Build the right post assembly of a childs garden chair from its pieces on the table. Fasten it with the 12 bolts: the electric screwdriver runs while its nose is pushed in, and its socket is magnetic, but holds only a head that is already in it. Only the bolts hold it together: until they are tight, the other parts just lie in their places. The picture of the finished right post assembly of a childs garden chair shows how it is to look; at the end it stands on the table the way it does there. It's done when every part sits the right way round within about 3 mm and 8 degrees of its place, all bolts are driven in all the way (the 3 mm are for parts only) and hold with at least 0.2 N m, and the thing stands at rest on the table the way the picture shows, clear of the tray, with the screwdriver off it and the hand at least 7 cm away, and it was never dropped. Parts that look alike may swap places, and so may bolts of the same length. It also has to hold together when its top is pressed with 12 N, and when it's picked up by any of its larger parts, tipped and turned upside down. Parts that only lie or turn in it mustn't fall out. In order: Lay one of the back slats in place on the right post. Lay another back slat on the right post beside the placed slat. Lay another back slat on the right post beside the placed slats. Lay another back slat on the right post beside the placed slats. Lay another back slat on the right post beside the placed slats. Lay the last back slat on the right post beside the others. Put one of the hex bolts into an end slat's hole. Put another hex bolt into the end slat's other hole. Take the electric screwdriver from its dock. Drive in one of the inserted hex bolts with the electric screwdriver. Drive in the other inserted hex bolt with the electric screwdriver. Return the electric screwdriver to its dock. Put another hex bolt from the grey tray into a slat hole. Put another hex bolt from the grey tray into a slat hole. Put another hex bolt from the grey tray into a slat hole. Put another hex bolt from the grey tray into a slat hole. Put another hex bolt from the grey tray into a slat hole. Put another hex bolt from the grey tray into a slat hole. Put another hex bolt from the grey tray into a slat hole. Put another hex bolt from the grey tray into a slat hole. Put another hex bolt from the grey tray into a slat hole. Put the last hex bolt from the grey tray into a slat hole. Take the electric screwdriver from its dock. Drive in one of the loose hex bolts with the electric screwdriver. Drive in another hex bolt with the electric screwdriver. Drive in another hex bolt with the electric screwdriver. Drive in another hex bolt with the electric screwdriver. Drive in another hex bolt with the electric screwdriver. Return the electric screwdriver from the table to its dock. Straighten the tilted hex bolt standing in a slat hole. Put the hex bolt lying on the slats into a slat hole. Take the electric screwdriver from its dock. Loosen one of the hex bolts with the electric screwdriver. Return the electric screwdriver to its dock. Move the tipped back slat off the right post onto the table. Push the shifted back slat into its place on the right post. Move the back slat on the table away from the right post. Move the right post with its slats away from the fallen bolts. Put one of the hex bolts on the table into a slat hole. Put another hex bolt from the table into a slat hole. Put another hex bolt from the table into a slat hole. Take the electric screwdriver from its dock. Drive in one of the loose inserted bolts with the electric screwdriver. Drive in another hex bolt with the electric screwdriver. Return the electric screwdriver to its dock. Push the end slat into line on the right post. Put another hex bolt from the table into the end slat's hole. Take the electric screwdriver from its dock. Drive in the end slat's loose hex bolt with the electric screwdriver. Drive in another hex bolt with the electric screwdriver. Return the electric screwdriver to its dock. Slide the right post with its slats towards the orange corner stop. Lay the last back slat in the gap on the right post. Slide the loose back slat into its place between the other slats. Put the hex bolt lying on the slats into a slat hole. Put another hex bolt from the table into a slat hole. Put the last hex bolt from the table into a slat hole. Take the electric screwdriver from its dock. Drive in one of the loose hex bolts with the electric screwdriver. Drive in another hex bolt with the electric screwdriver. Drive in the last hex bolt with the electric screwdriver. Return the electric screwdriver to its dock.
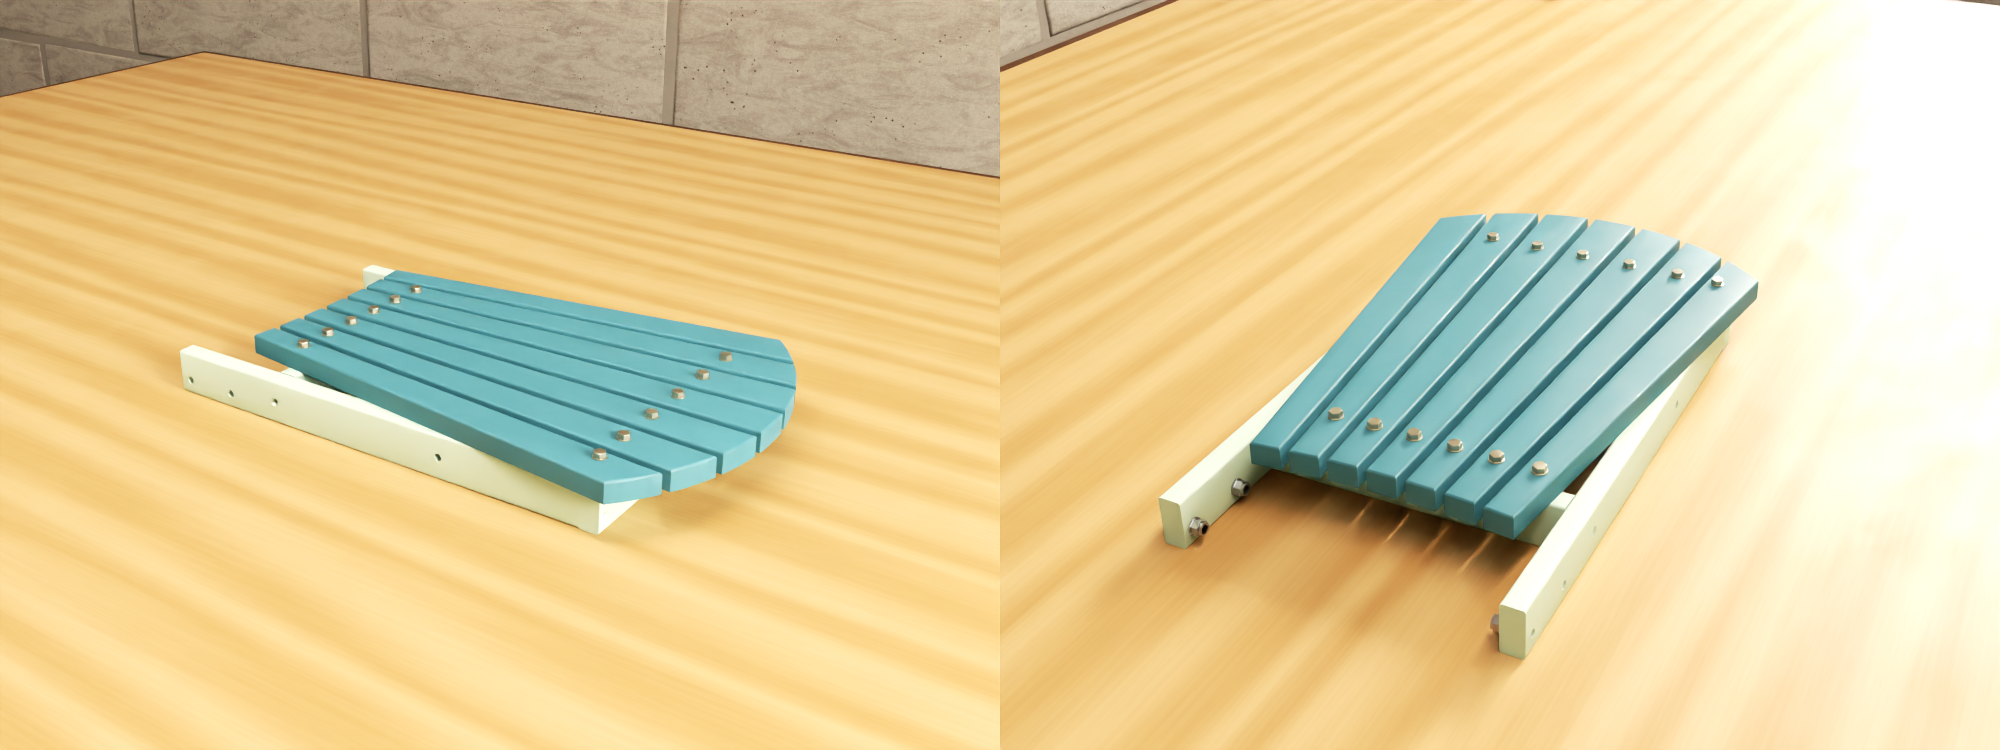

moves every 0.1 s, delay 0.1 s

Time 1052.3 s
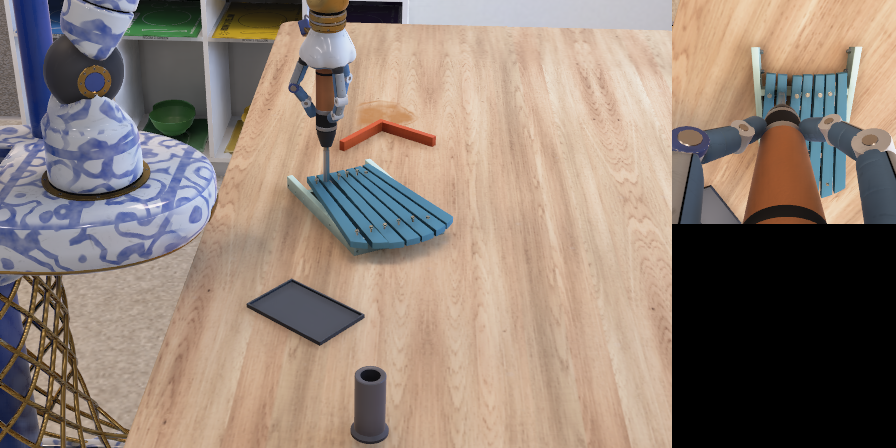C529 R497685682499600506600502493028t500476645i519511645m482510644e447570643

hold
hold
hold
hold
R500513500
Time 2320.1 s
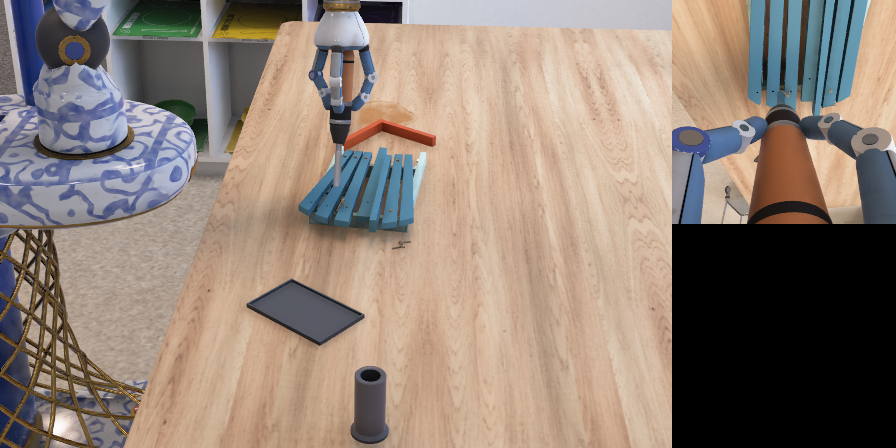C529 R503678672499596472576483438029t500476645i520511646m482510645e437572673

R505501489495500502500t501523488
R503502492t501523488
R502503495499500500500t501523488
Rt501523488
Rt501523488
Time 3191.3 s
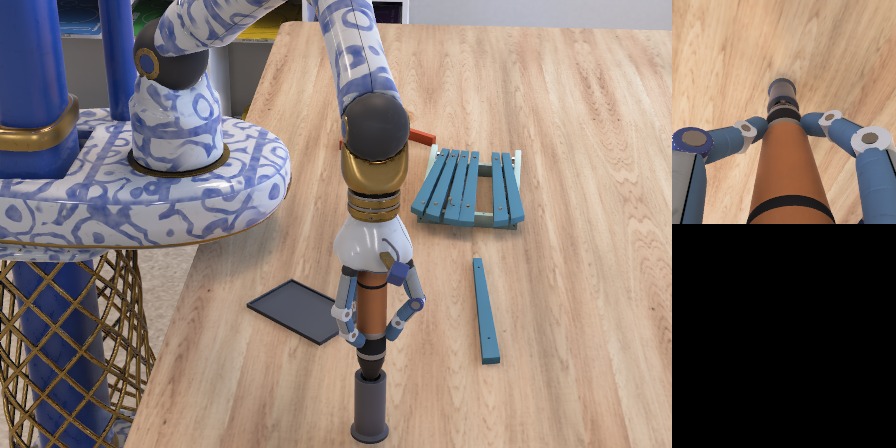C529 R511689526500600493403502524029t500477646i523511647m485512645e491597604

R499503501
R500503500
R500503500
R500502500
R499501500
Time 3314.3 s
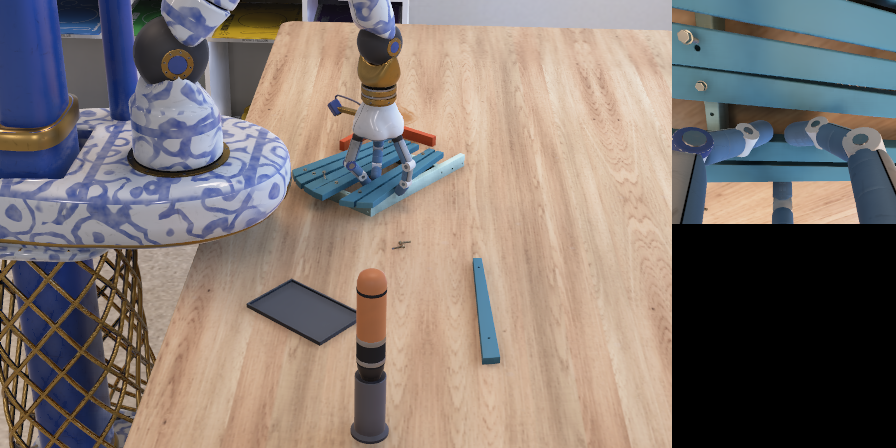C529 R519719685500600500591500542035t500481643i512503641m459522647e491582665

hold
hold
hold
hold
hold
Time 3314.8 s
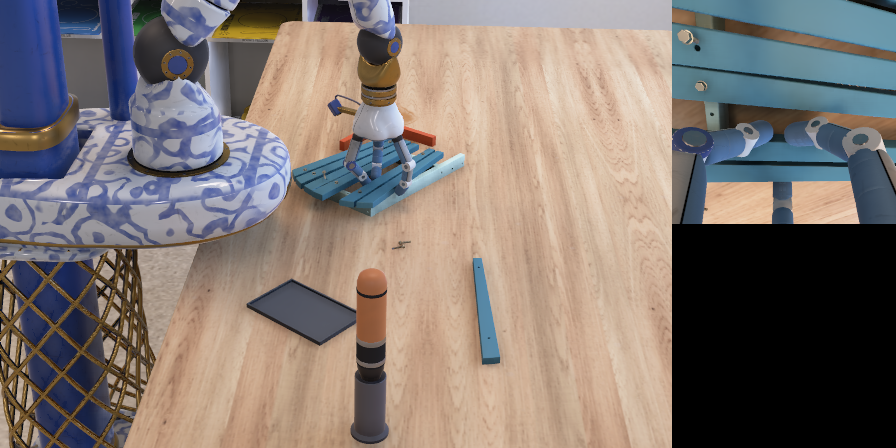C529 R519719685500600500591500542035t500481643i512503641m459522647e491582665

hold
hold
hold
hold
hold
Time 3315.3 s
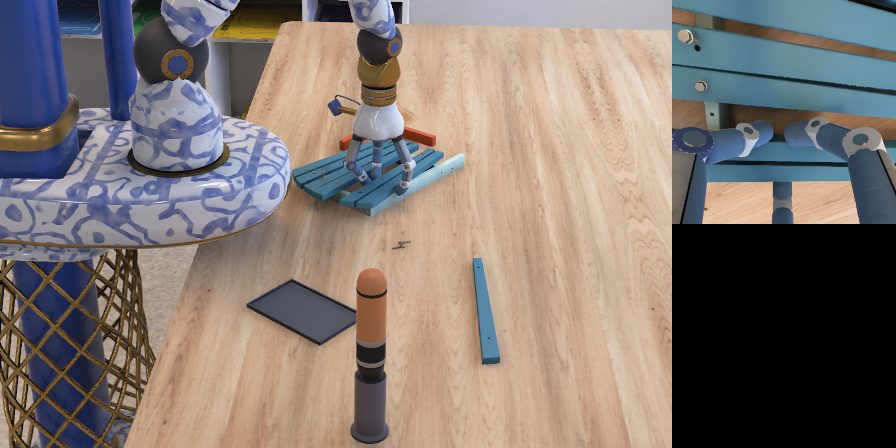C529 R519719685500600500591500542035t500481643i512503641m459522647e491582665

hold
hold
hold
hold
hold
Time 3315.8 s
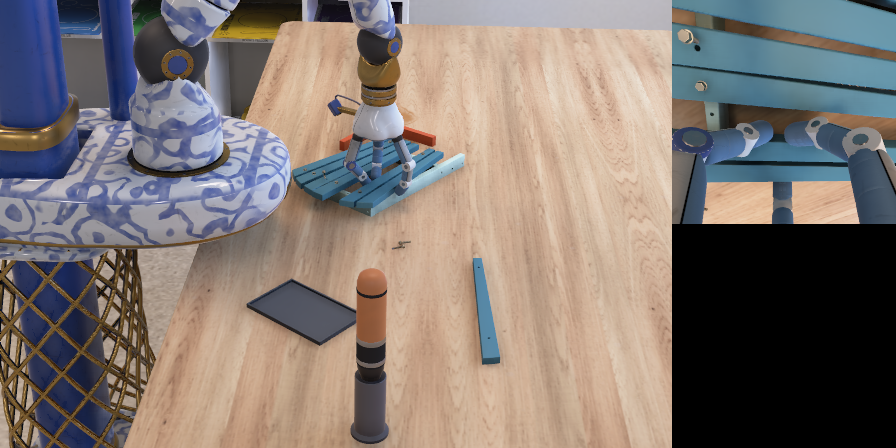C529 R519719685500600500591500542035t500481643i512503641m459522647e491582665

hold
hold
hold
hold
hold
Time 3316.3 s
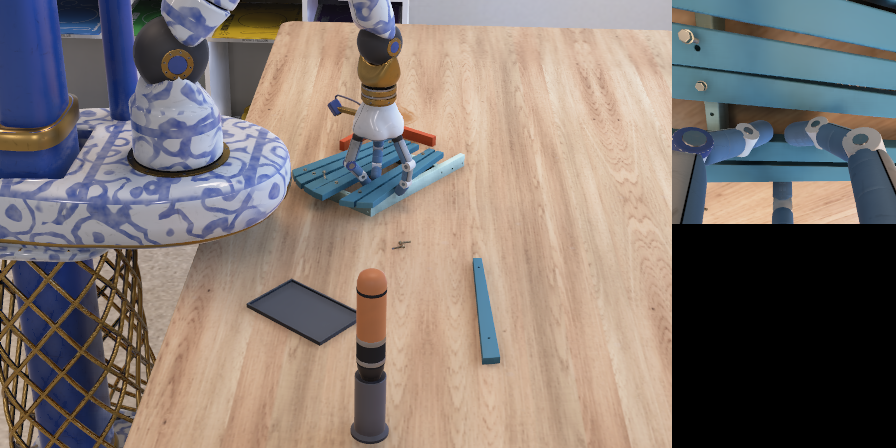C529 R519719685500600500591500542035t500481643i512503641m459522647e491582665

hold
hold
hold
hold
hold
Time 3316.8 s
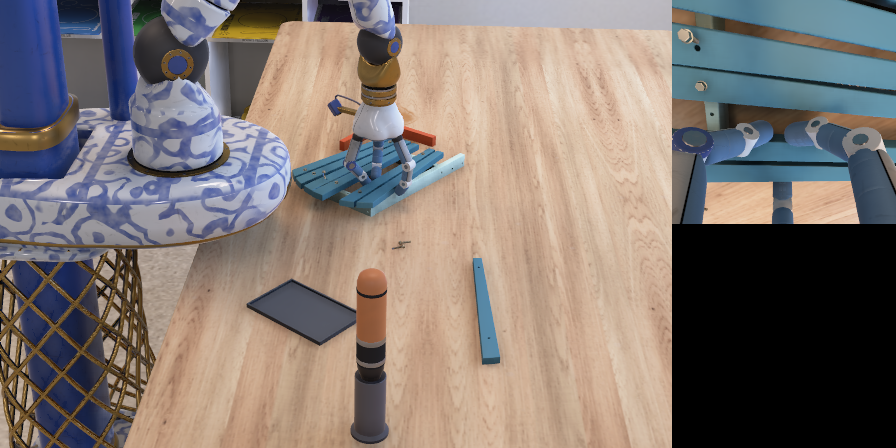C529 R519719685500600500591500542035t500481643i512503641m459522647e491582665

hold
hold
hold
hold
hold
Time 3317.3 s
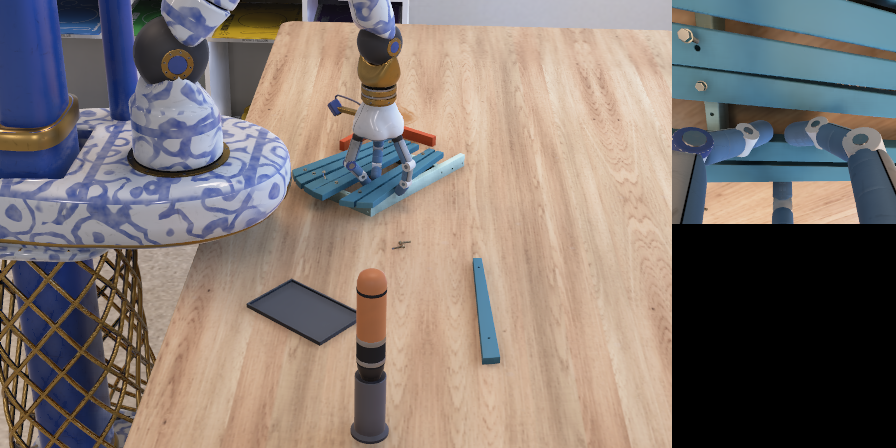C529 R519719685500600500591500542035t500481643i512503641m459522647e491582665

hold
hold
hold
hold
hold
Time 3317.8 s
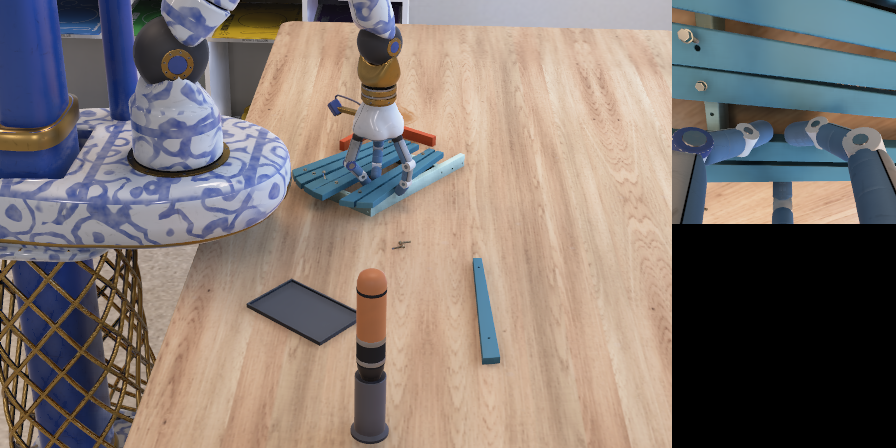C529 R519719685500600500591500542035t500481643i512503641m459522647e491582665

hold
hold
hold
hold
hold
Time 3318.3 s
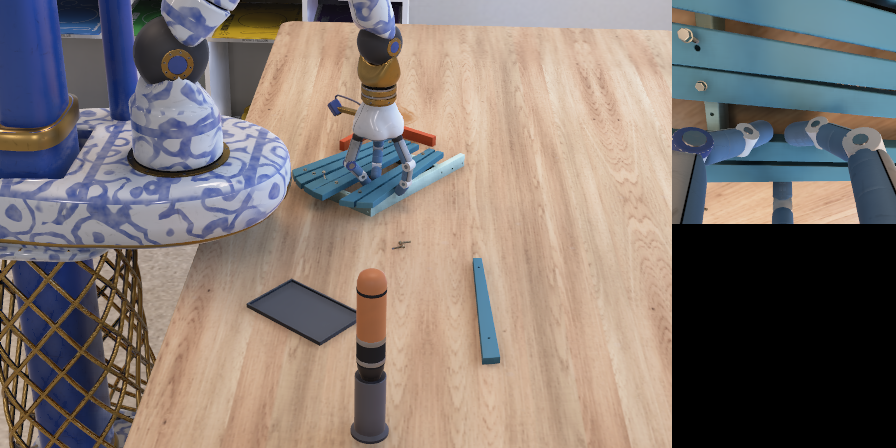C529 R519719685500600500591500542035t500481643i512503641m459522647e491582665

hold
hold
hold
hold
hold
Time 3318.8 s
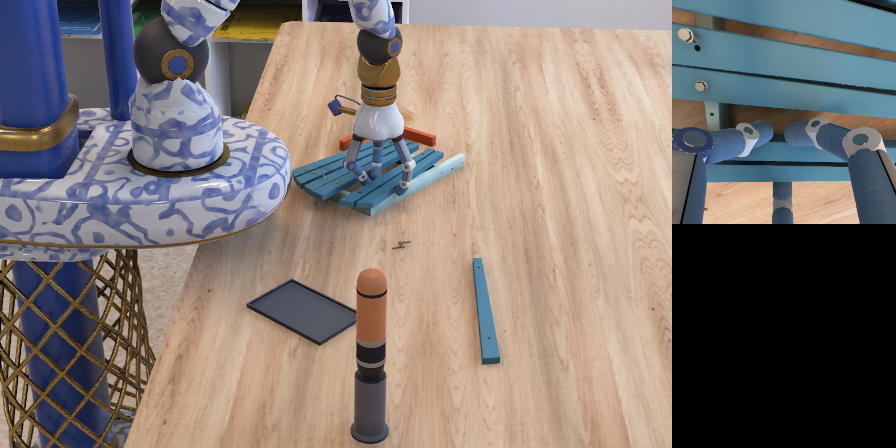C529 R519719685500600500591500542035t500481643i512503641m459522647e491582665

hold
hold
hold
hold
hold
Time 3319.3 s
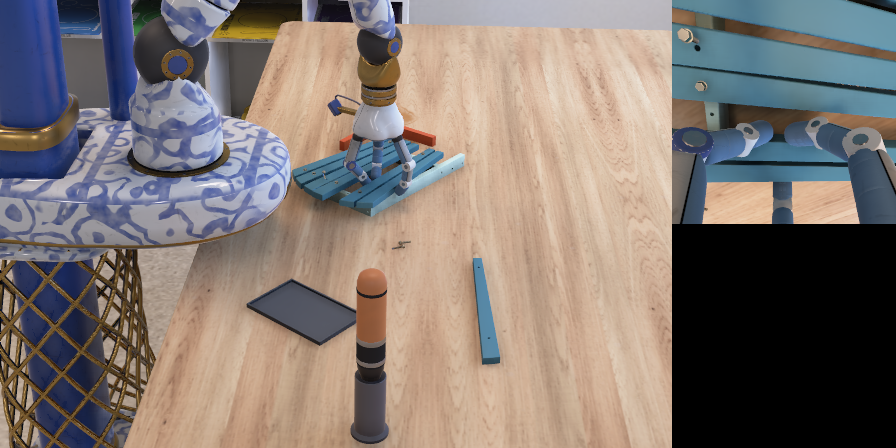C529 R519719685500600500591500542035t500481643i512503641m459522647e491582665

hold
hold
hold
hold
hold
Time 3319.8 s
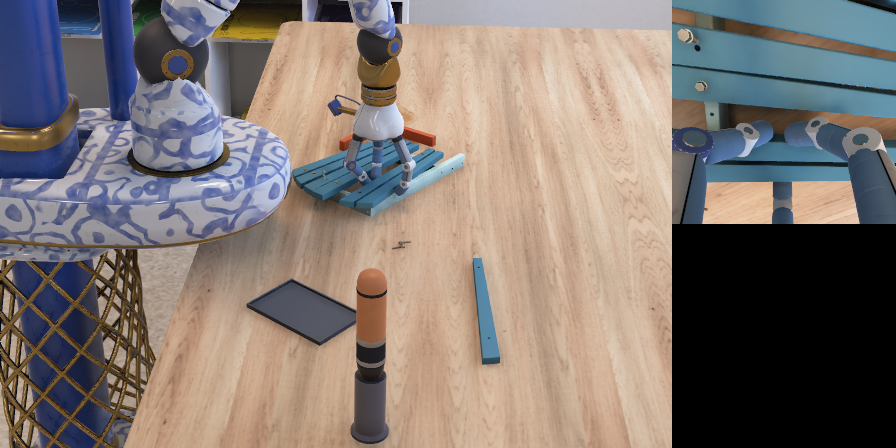C529 R519719685500600500591500542035t500481643i512503641m459522647e491582665

hold
hold
hold
hold
hold
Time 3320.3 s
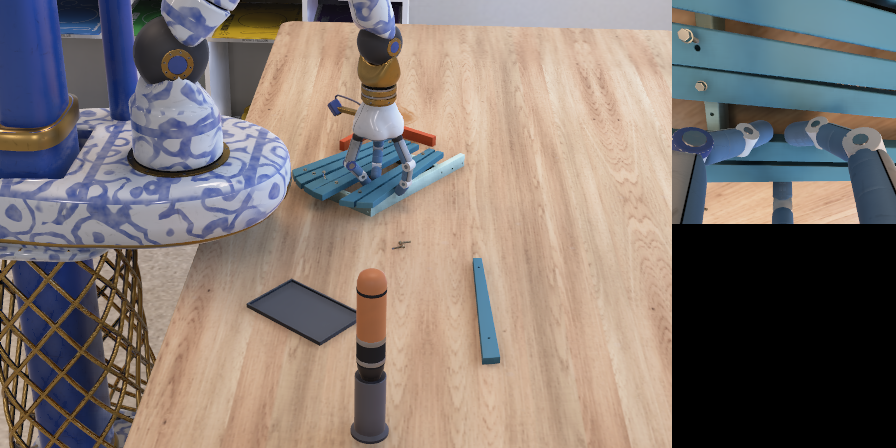C529 R519719685500600500591500542035t500481643i512503641m459522647e491582665

hold
R499499502
R499500507500497500500
R498500511500495500500
R498499514500495500500
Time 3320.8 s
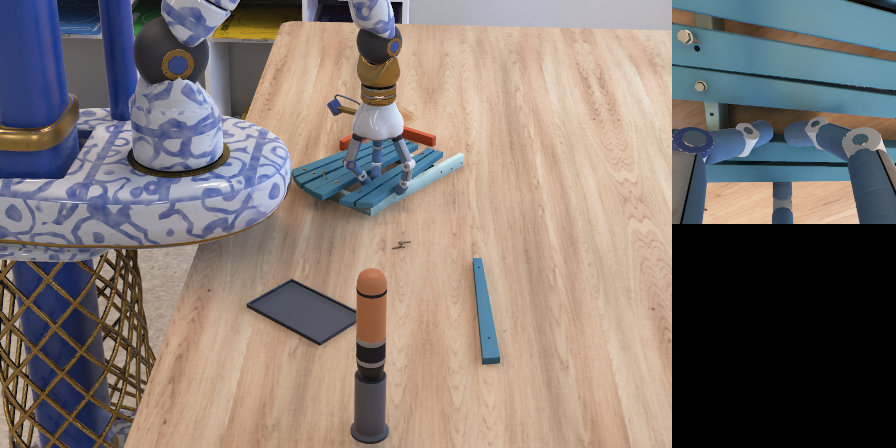C529 R518719686500600499590500544035t500481643i511502640m459521647e490583666

R498499514500495501500
R498500513501496501500
R498500509501497500500
hold
R499500502500499500500
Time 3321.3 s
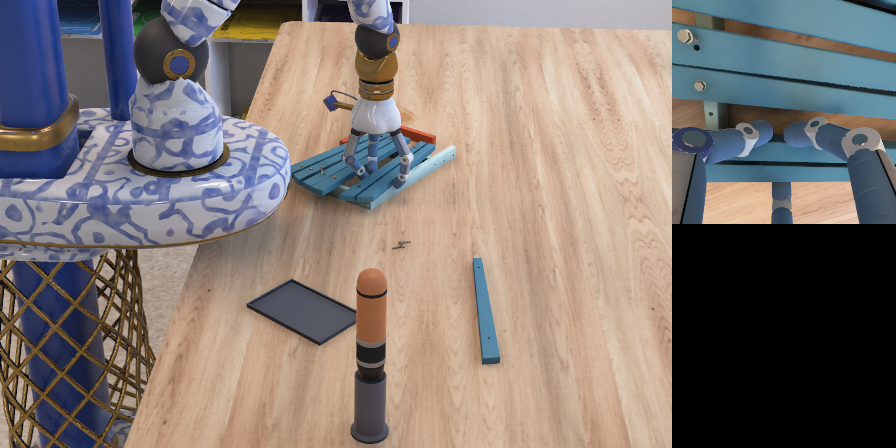C529 R517719692500600500587500549035t500481643i511502640m459521647e490583668

hold
hold
hold
hold
R500499502
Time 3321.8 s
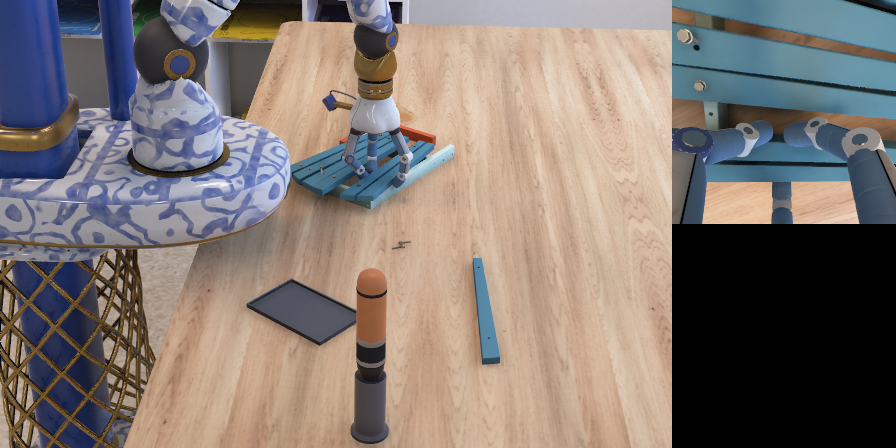C529 R517719692500600500587500549035t500481643i511502640m459521647e490583668

R499499504
R499500505
R499499505
R499499505
R499500505
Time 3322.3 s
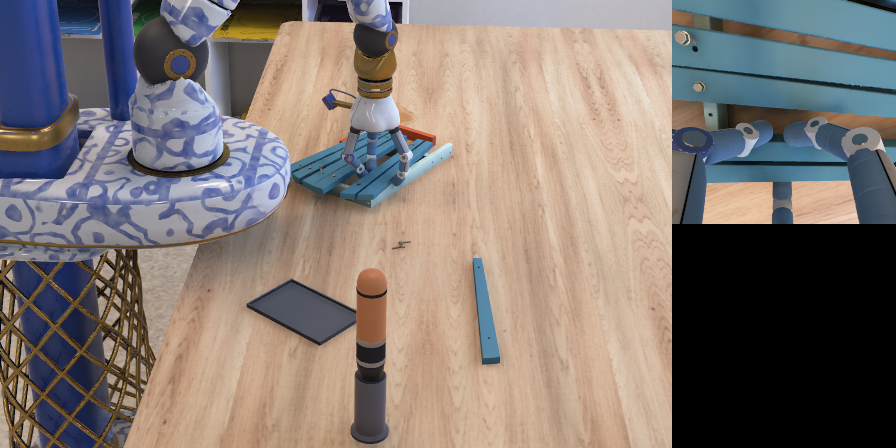C529 R517719694500600500587501550035t500481643i512502640m459522647e490583669

R500500504
R500499505
R500499506
R500500499
hold
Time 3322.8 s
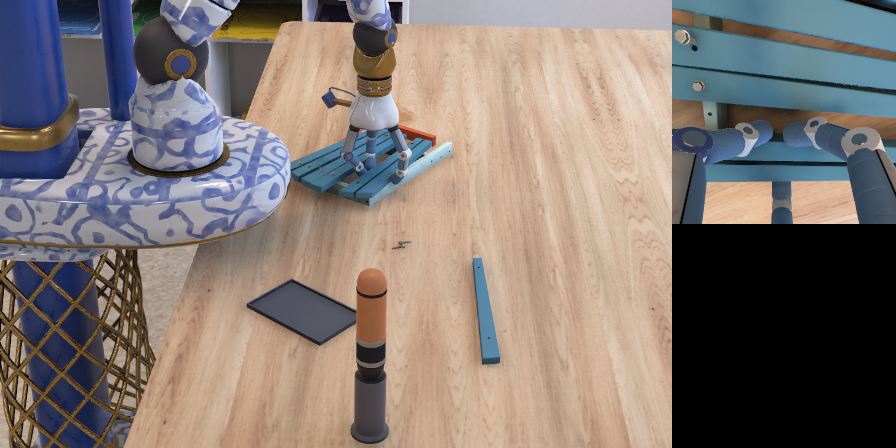C529 R517719696499600499587501549035t500481643i511502640m459521647e490584670

hold
hold
hold
hold
hold
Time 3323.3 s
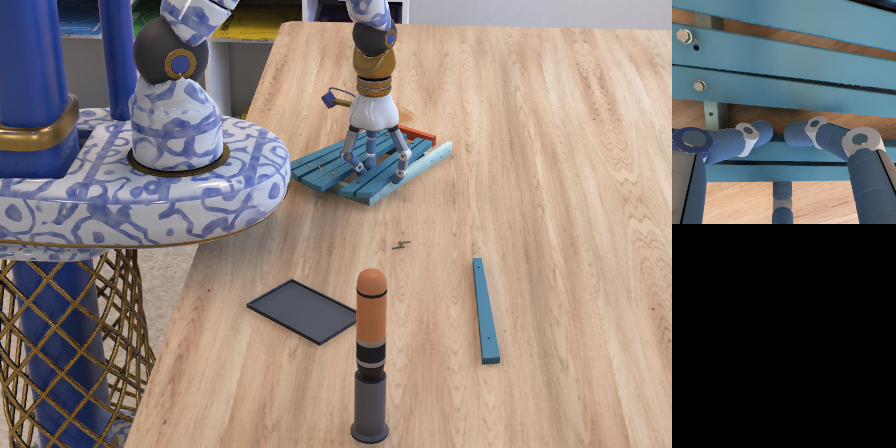C529 R517719695500600500587500549035t500481643i512502640m460521647e490584670

hold
hold
hold
hold
hold
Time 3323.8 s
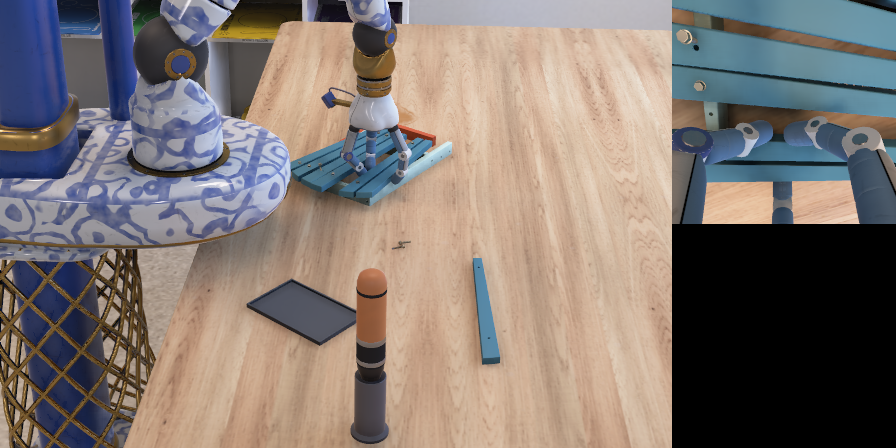C529 R517719695500600500587500549035t500481643i512502640m460522647e490584670

hold
hold
hold
hold
hold
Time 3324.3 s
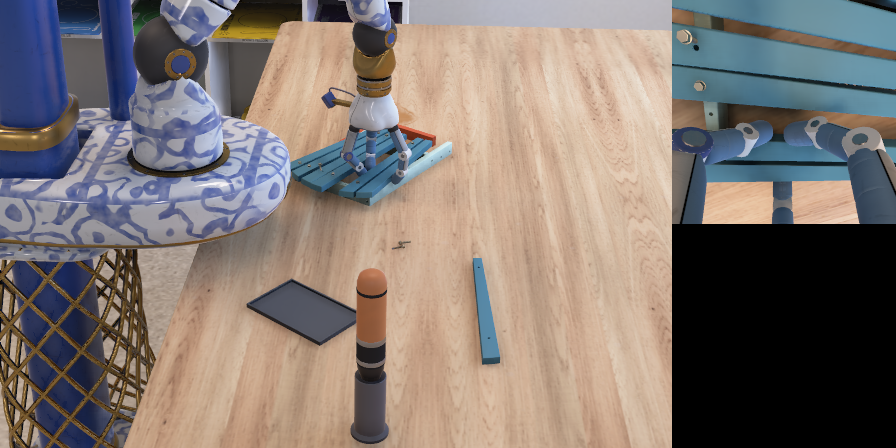C529 R517719695500600500587500549035t500481643i512502640m460522647e490584670

hold
hold
hold
hold
hold
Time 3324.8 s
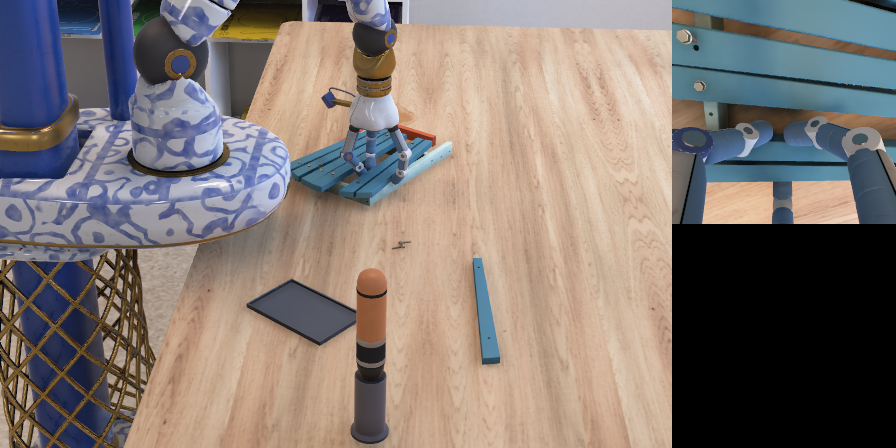C529 R517719695500600500587500549035t500481643i512502640m460522647e490584670

hold
hold
hold
hold
hold
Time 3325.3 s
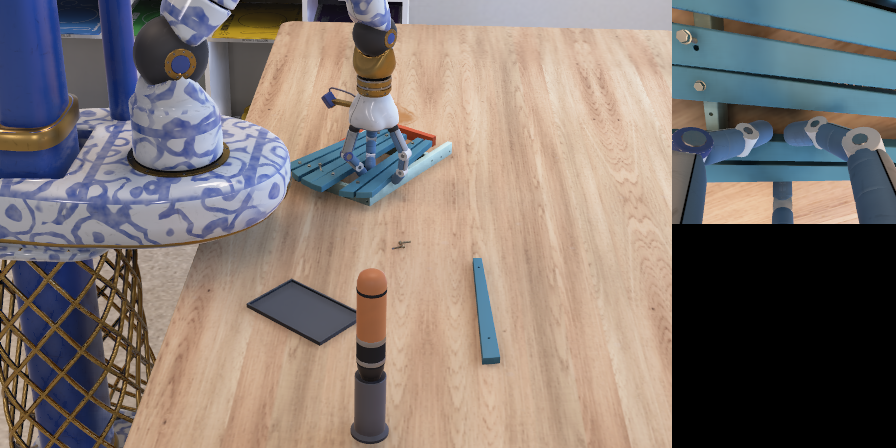C529 R517719695500600500587500549035t500481643i512502640m460522647e490584670

hold
hold
hold
hold
hold
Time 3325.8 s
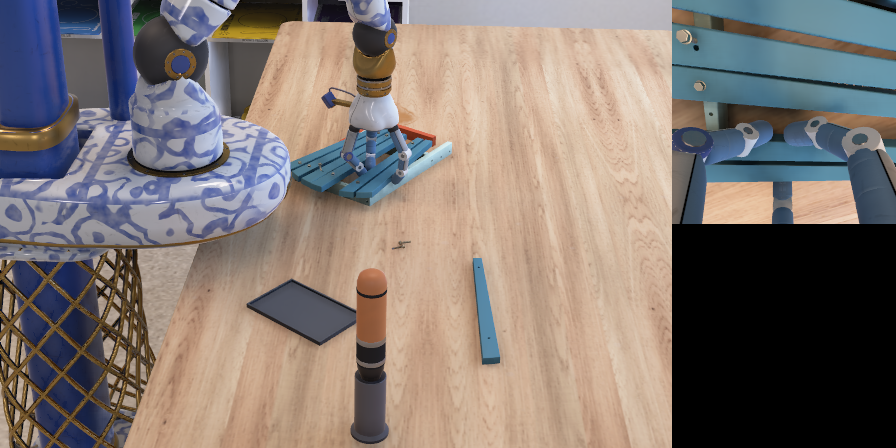C529 R517719695500600500587500549035t500481643i512502640m460522647e490584670

hold
hold
hold
hold
hold
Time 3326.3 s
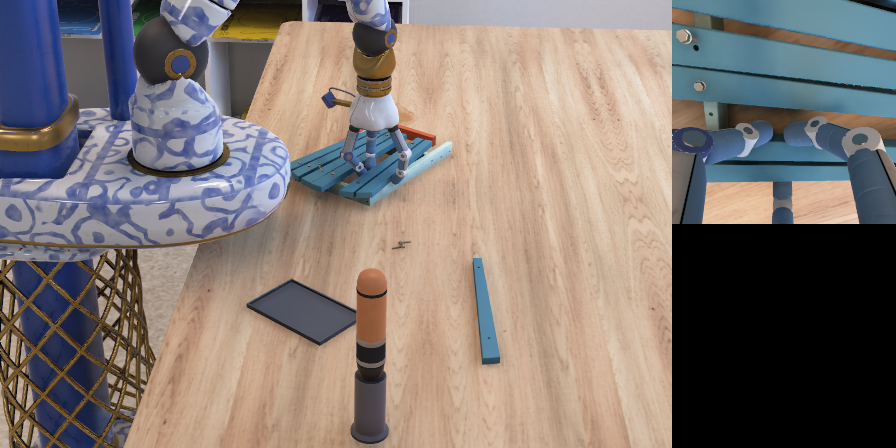C529 R517719695500600500587500549035t500481643i512502640m460522647e490584670

hold
hold
hold
hold
hold
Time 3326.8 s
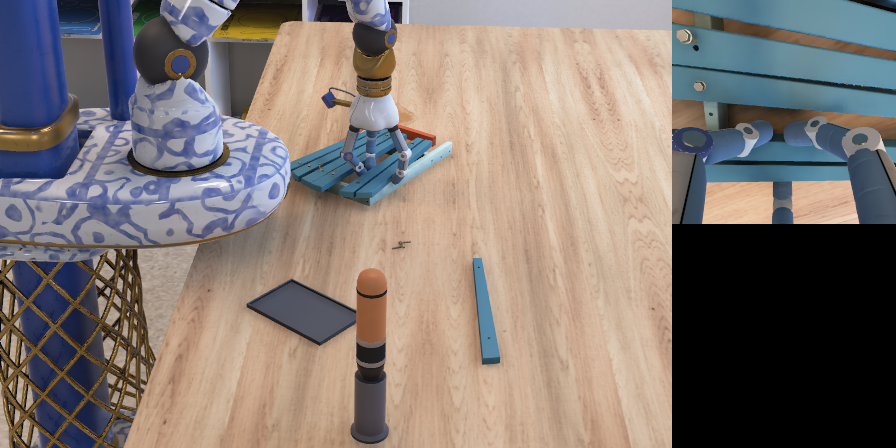C529 R517719695500600500587500549035t500481643i512502640m460522647e490584670

hold
hold
hold
hold
hold
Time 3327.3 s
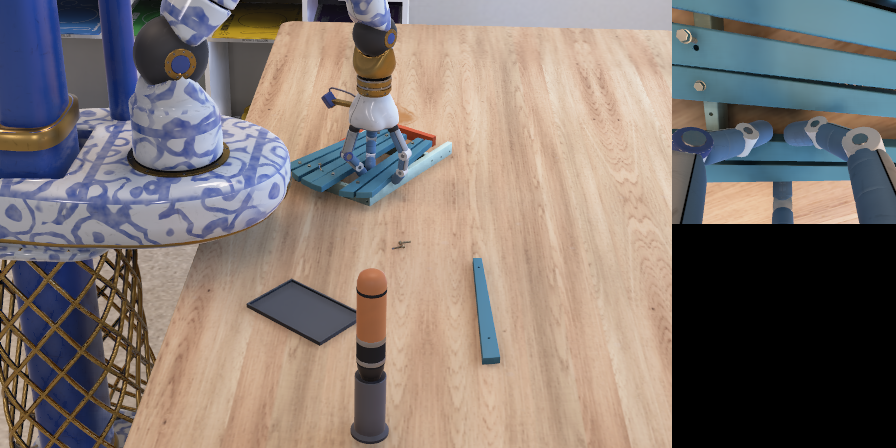C529 R517719695500600500587500549035t500481643i512502640m460522647e490584670

hold
hold
hold
hold
hold
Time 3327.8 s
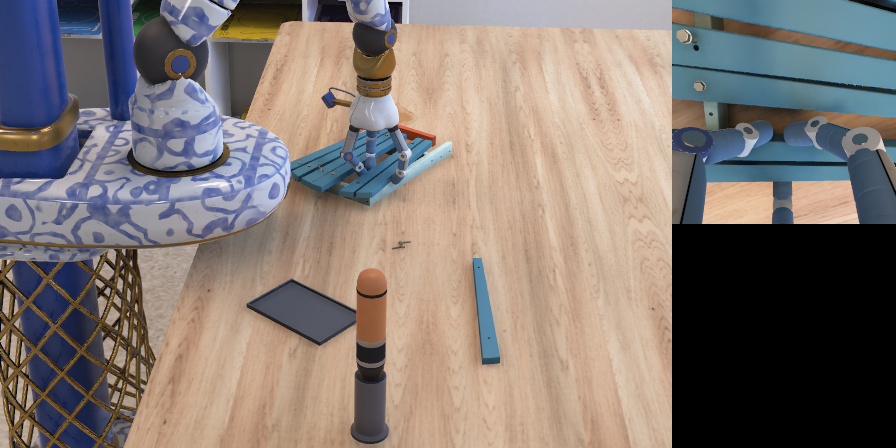C529 R517719695500600500587500549035t500481643i512502640m460522647e490584670

hold
hold
hold
hold
hold
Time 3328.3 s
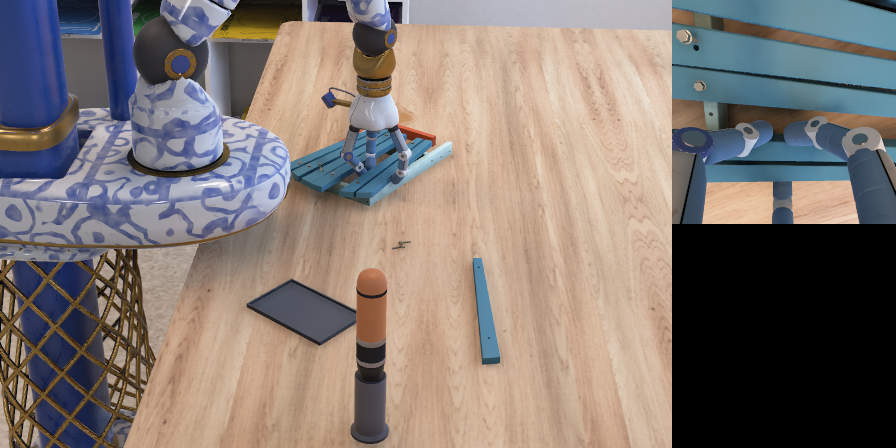C529 R517719695500600500587500549035t500481643i512502640m460522647e490584670

hold
hold
hold
hold
hold
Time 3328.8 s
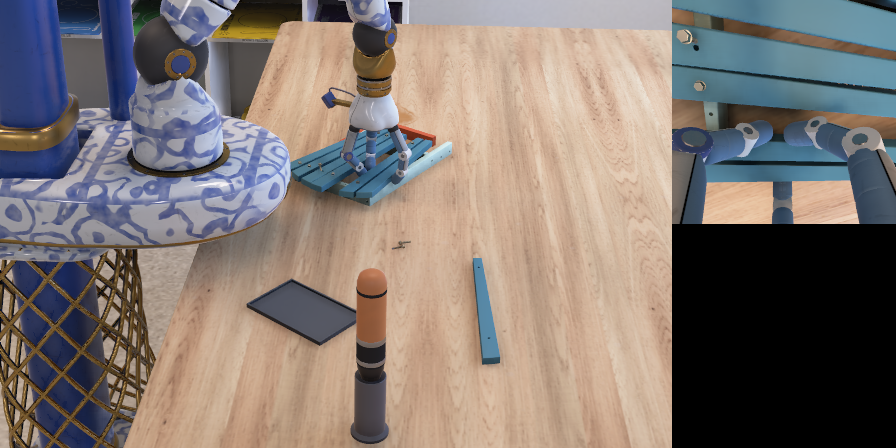C529 R517719695500600500587500549035t500481643i512502640m460522647e490584670

hold
hold
hold
hold
hold
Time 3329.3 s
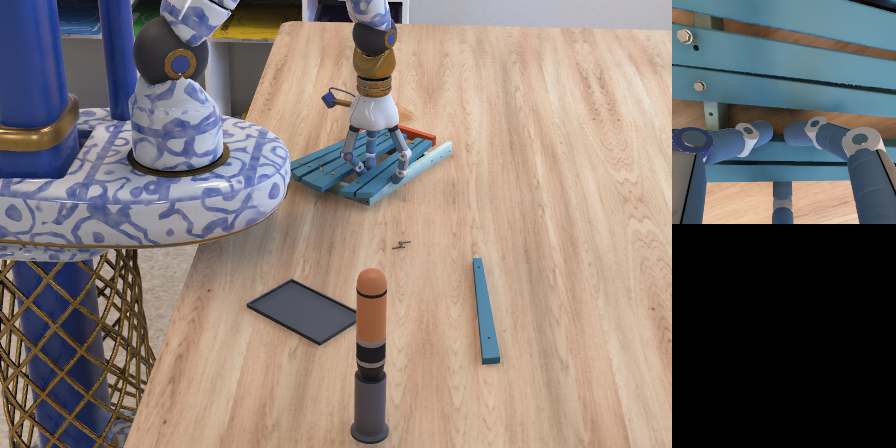C529 R517719695500600500587500549035t500481643i512502640m460522647e490584670

hold
hold
Rt500501499i500504501m523488494
Rt500492502i511510505m516492498
Rt500485503i518514506m510496499
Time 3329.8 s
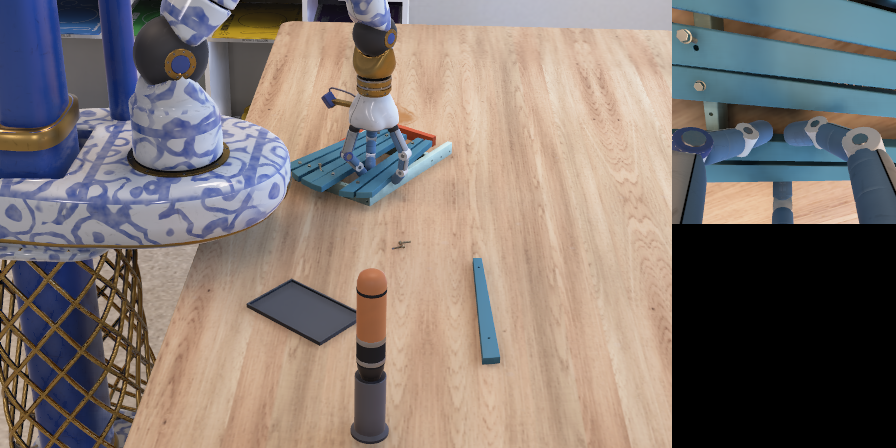C529 R517719695500600500587500549036t500481643i512502640m460522647e490584670

Rt500484503i518514505m510497500
Rt500487502m510496499
Rm510495499
Rt500493500i506504500m506497499
Rt500496500m507497499
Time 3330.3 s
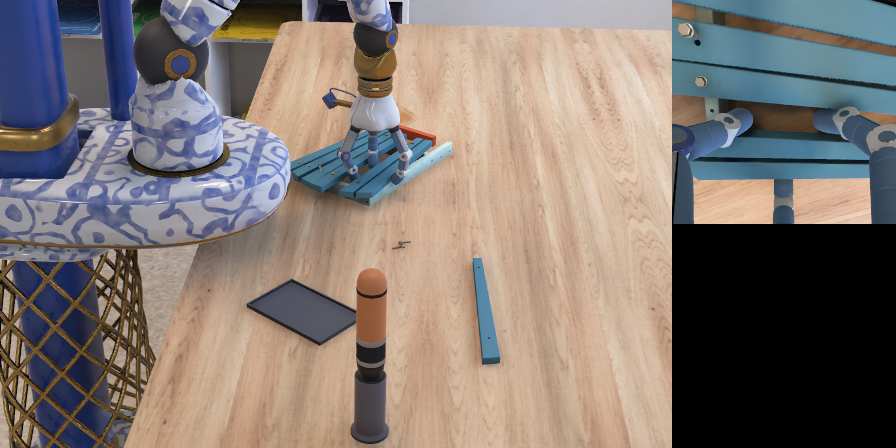C529 R517719694500600500587500550064t500461647i532518647m462521647e490584670

hold
Rm508497498
Ri502501500
R499499501i503501500
R499495501m508497498
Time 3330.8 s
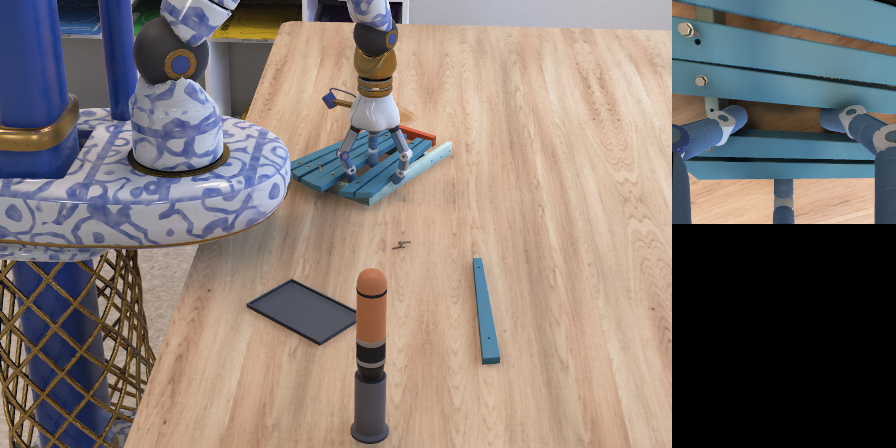C529 R517719694500600500587501550068t500458647i535521647m462521647e490584670

R500489500i501500500m508497498
R499481500
R498475502t500498500i501501500m505498499
R496472509500501500500t500492500i506504500m493504501
R494471518500503501500t500499500i501500500m494503501
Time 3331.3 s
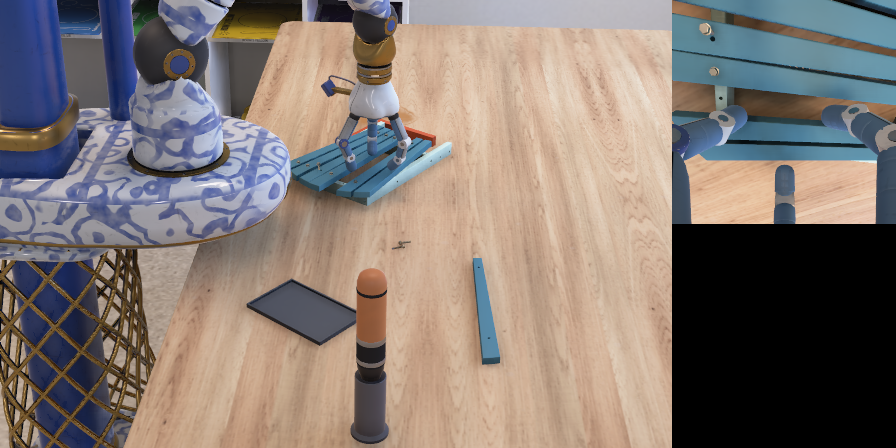C529 R516710695500600500587500550066t500457647i537522647m469519645e483578666

R491472525500505501500t500496500i504502500m490505501
R490475529500505500500t500499500i501501500m495502501
R490478528500505500500t500493500i506504500m491504501
R491481526500504501500t500499500i502501500m498501500
R492483522500504501500t500494500i505503500m495503500
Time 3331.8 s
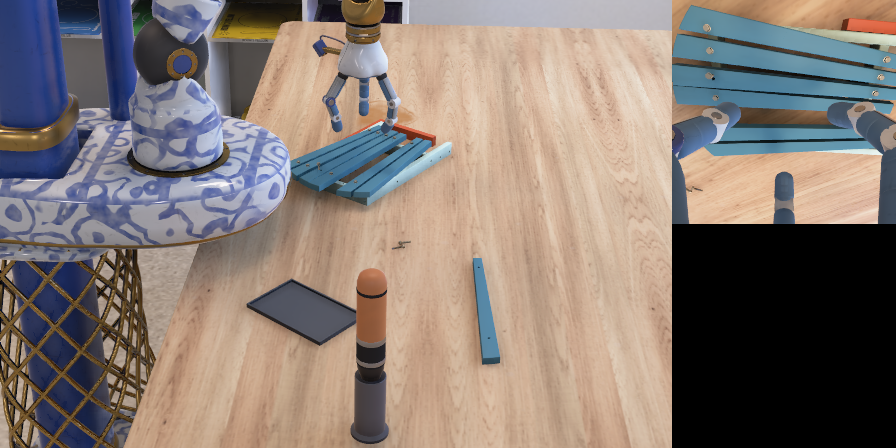C529 R511697708500600500590500543084t500450647i543525647m457525647e475573668

R493485519500503500500t500490500i509505500m492505500
R494488515500503500500t500485500i513507500m487508500
R496491512t500483500i515509500m485509500
R498494507t500482499i516509499m484509499
Rt500485500i515509499m485509499
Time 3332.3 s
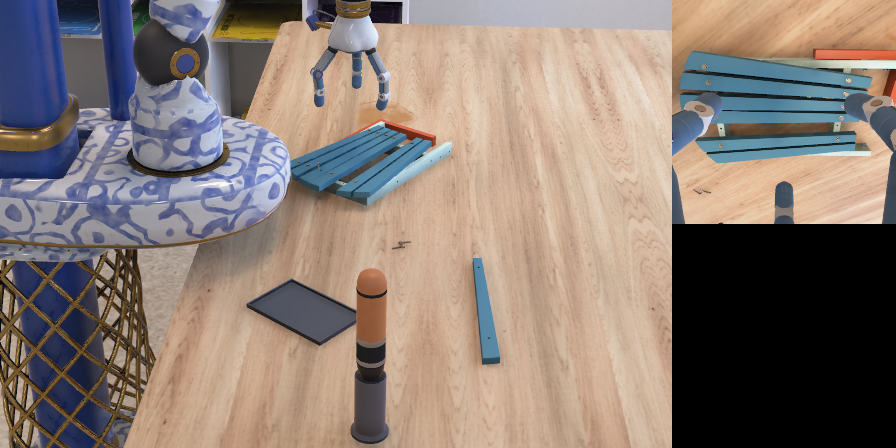C529 R508691717499600500592501538119t500432647i558534647m442534647e471572670

Rt500492500
R500500500500501500500t500495500i505503500m495503500
Rt500496499
Rt500498499
hold
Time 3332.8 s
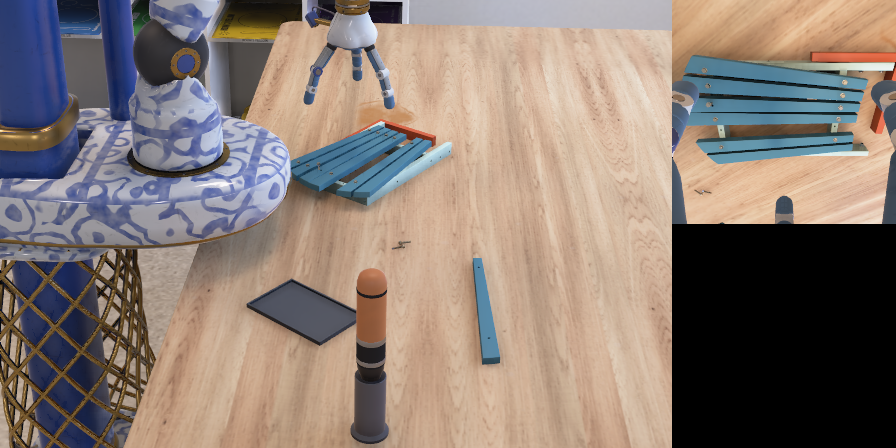C529 R507690717499600500593501537142t500418647i571541646m429541646e471572670

Rt500501500
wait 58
R502500494500499500500t500506500i495497500m504497500
R505500485500497500500
R509500474500496500500t500510500i492495500m508495500
R511500465500495500500t500504501i497498501m502499501
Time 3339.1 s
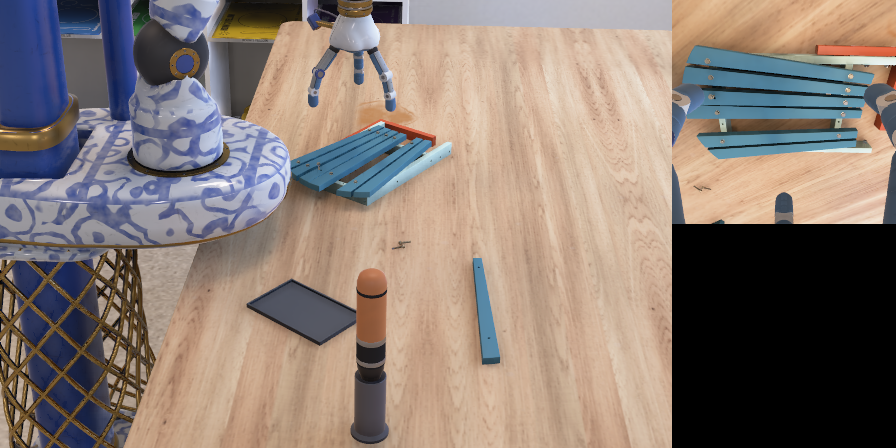C529 R509690713499600500592501540137t500424646i566538647m433538647e471572668

R513501458500494500500t500508502i489493503m511494503
R515501453500494500500t500516503i477487503m523487503
R516501450500493500500t500517502i477487502m523486502
R517501448499493500500t500521500i472484498m528484498
R517500448499493500500t500514498i484491497m516491497
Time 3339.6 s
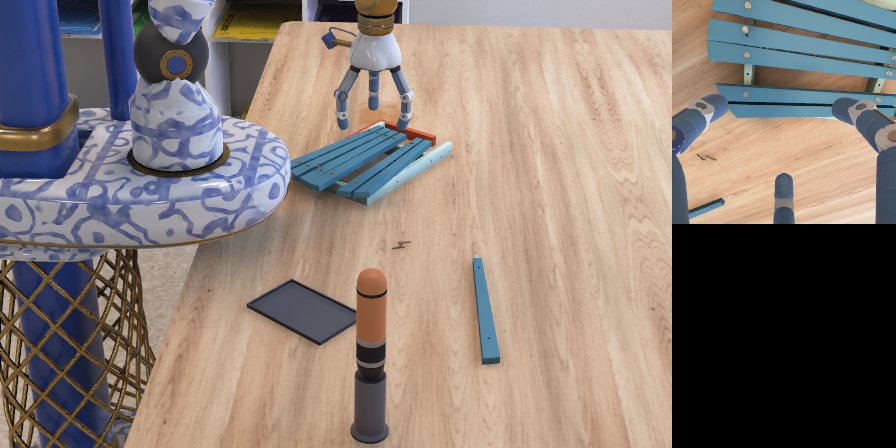C529 R519691687499600500586501551079t500447649i539522650m461522650e472570657

R517500449499493500500t500527492i474485488m526485488
R517500448500492500500t500522493i483490491m517490491
R517501448500492500500t500501500i509505501m492505501
R516500448499493500500t500494503i514508505m487508505
R516500449499493500500i512507505
